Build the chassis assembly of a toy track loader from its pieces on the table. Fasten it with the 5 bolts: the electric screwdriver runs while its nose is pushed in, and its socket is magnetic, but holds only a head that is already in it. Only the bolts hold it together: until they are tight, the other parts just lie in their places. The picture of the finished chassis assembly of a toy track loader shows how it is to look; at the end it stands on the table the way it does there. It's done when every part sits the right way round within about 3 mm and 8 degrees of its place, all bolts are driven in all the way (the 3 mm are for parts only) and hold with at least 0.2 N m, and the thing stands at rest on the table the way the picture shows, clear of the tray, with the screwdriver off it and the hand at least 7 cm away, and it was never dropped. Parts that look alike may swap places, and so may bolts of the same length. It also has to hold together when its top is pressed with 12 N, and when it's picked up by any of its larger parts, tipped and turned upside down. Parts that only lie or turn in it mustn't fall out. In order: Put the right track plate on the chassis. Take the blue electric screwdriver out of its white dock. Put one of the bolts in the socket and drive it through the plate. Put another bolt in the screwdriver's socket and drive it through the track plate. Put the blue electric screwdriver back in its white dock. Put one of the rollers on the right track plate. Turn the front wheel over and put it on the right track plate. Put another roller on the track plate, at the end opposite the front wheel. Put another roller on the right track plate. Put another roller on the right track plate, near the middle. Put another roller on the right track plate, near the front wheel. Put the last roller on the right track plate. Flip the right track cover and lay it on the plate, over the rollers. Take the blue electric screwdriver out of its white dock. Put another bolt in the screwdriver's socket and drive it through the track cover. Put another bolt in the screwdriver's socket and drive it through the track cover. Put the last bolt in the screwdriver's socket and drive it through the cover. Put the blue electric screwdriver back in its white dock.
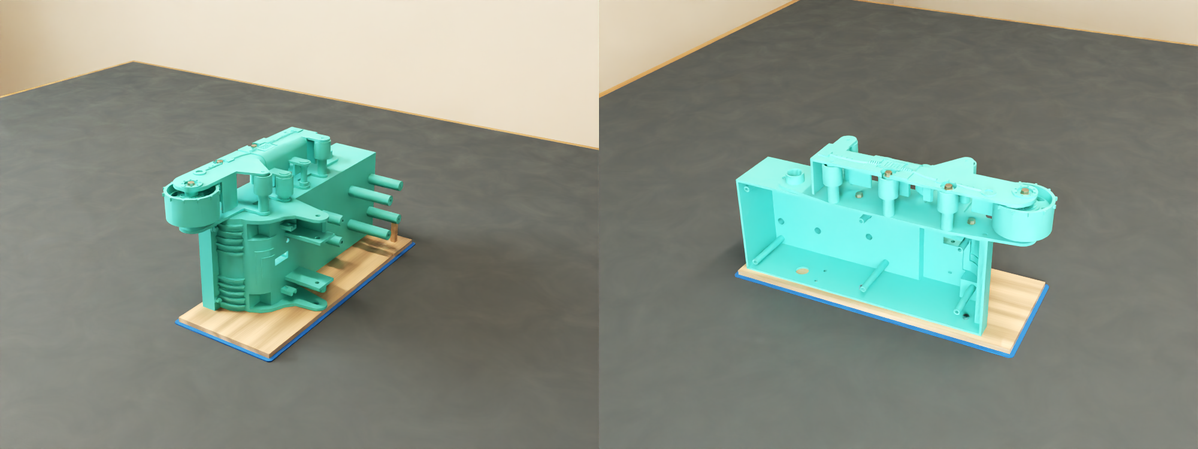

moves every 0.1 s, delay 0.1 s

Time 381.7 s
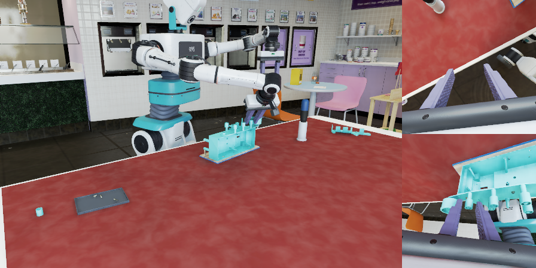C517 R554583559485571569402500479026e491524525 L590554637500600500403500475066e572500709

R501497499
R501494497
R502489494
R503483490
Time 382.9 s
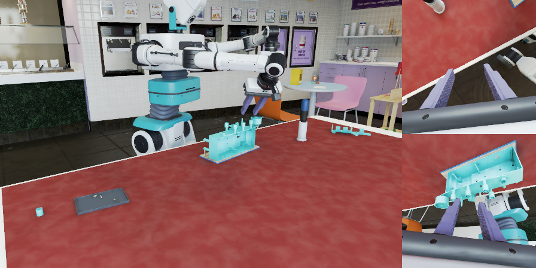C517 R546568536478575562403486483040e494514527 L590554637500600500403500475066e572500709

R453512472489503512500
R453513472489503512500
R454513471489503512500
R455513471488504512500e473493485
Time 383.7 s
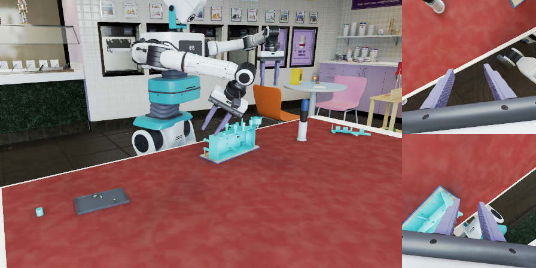C517 R506579509457582537413452506040e465511506 L590553637500600499403500475066e572500709

R454514472486504510500
R454510471486503509500
R454511471486503508500
R455511471485504507500
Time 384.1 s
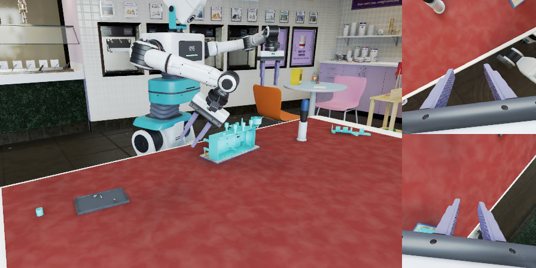C517 R485585496447582522421443523040e453510503 L590554637500600500403500475066e572500709

R455510471485504507500
R455510470485504507500
R455511470484504507500
R454511471484503506500
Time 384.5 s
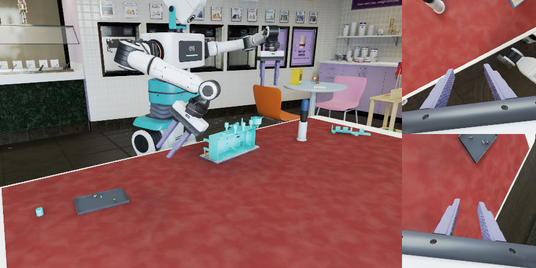C517 R465590483440580506429443541040e440510501 L590554637500600500403500475066e572500709

R454511471484503505500
R454511471484503505500
R454511471484503504500
R454511471484503504500
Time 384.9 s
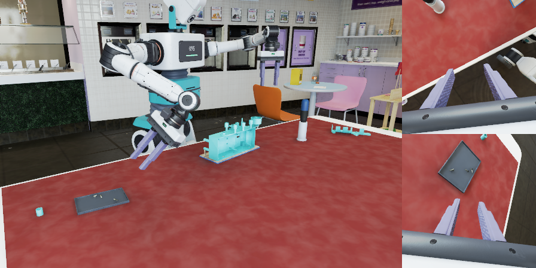C517 R445595469434575490435450558040e428511501 L590554637500600500403500475066e572500709

R455512471483502503500
R456513471483502502500
R457512470483502502500
R457511470483502502500
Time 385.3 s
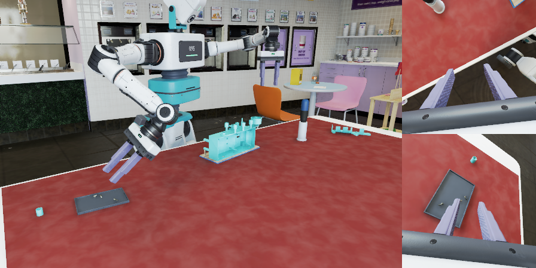C517 R425601456431568475440465572040e418513503 L590554637500600500403500475066e572500709

R457510470483501501500e481508506
R458509470483501500500
R459508472483501500500
R462507476485500500500
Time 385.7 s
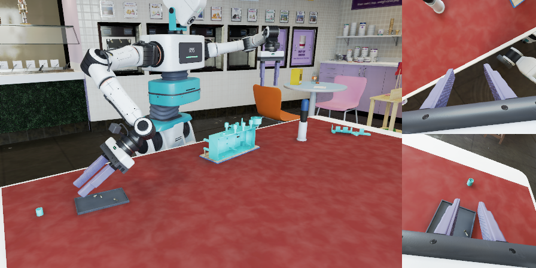C517 R406605443429559461442484580040e411516505 L590554637500600500403500475066e572501709

R468507480488500500500
R476506484490500499500
R484503489493500499500
R489501493496500500500
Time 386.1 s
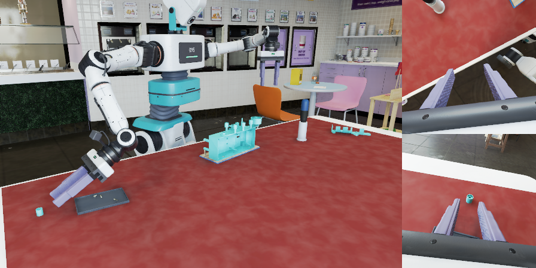C517 R393608434429551451443498582040e408518506 L590554637500600500403500475066e572501708

hold
hold
hold
hold
hold
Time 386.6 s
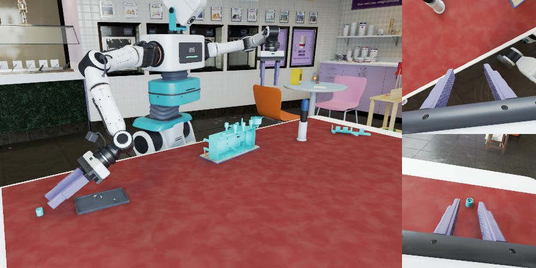C517 R391608433429550450442500582040e408518506 L590554637500600500403500475066e572501708

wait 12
R500500500500500500492
R498502499
R495504497
R491506494
R489508493
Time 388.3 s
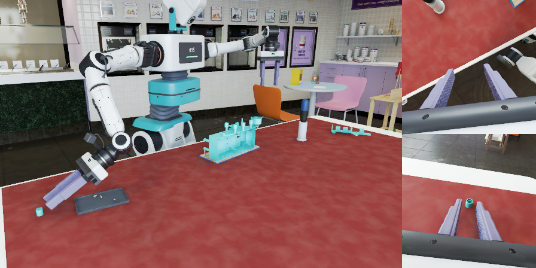C517 R390609432429550450443500582032e409519506 L590554637500600500403500475066e572501708

R488509493
R489508493
R493505495
R496503497
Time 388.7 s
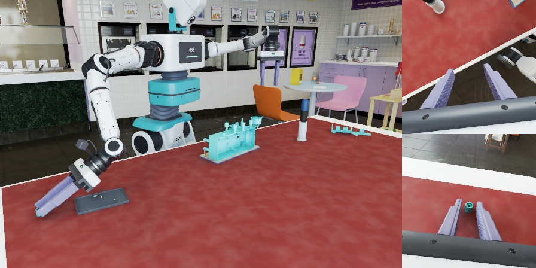C517 R385613429429550450443500582032e411521506 L590554637500600500403500475066e572501708

hold
R499501500
R500501500500500500468
R500500500
hold
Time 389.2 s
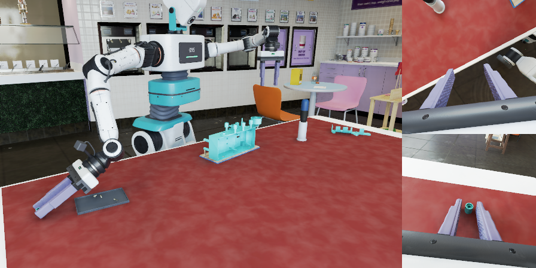C517 R384613428429550450443500582032e412521505 L590554637500600500403500475066e572501708

hold
hold
hold
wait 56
R500497500
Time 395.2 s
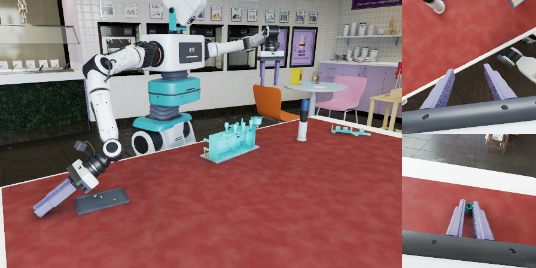C517 R384613428429550450443500582016e412521505 L590554637500600500403500475066e572501708

R501493500
R502488502502499500500
R505483505504498500500
R511479509508497501500
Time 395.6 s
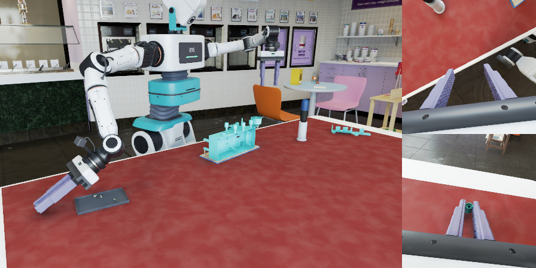C517 R385609429430551451442498581016e409520506 L590554637500600500403500475066e572501708

R517476513512495502500
R524475519517492502500
R529475525522490502500
R534475528525488502500
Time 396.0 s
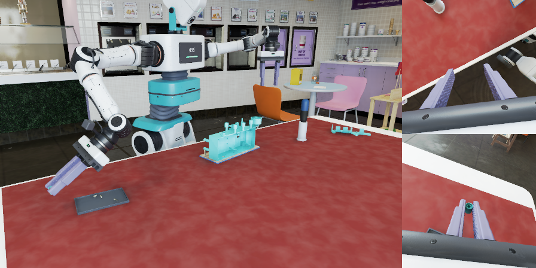C517 R394598436433560455434480572016e399515511 L590554637500600500403500475066e572501708

R538475530526486502500
R539475531527484501500
R538476532527484500500
R537477532526483499500
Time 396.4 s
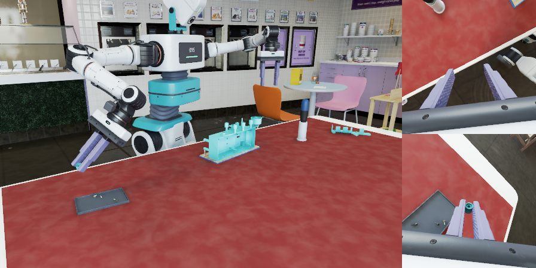C517 R410587450441574467421456542016e393513514 L590554637500600500403500475066e572501708

R536476532525482498500
R537477533524481497500
R538479534524480496500
R540484535523480496500
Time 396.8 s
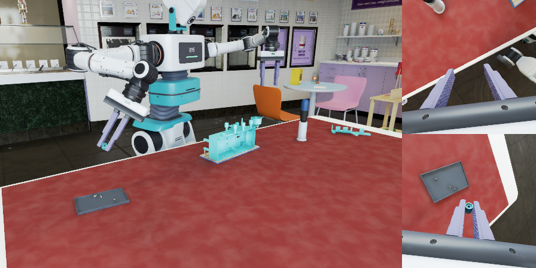C517 R426577464451585480413450501016e393512514 L590554637500600500403500475066e572501708

R542489537523479495500
R544494538522478493500
R545498538521478492500
R546500538520478491500
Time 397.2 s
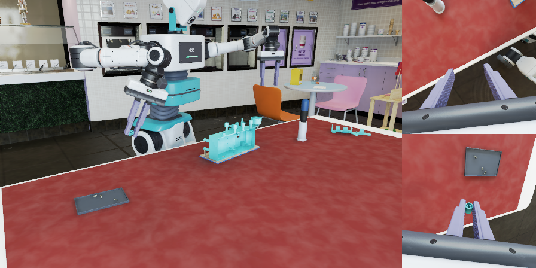C517 R444572480462592495417464457016e398511511 L590554637500600500403500475066e572501708

R546501538519478489500
R546502538518477488500
R547502539516477487500e517495492
R546502539515477487500
